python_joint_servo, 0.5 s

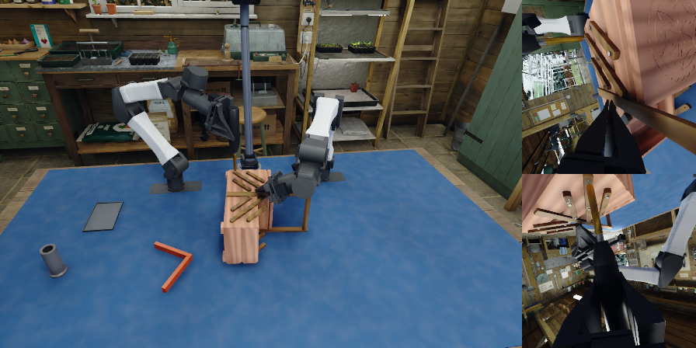R joints 56 -44 120 32 93 1, 220 -74 297, 57 76 -30, -80 60 0, 35. L joints 27 28 76 59 29 -1, 348 -13 174, -28 -84 -46, 45 31 -84, 3. Camera 1113 -134 744, -82 14 -55, 15 99 2
right.servo_j([0.986, -0.774, 2.093, 0.561, 1.625, 0.016])
right.gripper.move(0.035)
left.servo_j([0.469, 0.489, 1.331, 1.034, 0.501, -0.011])
left.gripper.move(0.003)

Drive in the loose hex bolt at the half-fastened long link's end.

right.servo_j([0.986, -0.774, 2.097, 0.560, 1.630, 0.024])
right.gripper.move(0.025)
left.gripper.move(0.004)
